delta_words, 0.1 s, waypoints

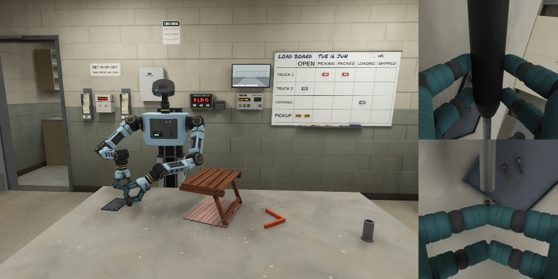R -510 565 1403, 0 100 1, -89 0 -45, 0, tips 19 -5 108, 19 4 108, -19 5 109, -19 -5 109. L -440 551 1271, -74 58 -35, -52 -82 -26, 21, tips 19 19 130, 19 -19 130, -19 -19 130, -19 19 130. Base. Camera 625, 0 18 98, 100 0 0

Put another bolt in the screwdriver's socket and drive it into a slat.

R right 1 near 4 ccw 1t500502499i500497498m500496497r500504497 L up 1 tipaway 0 close 14t500478490i501535480m501536479r501465478 B500499500
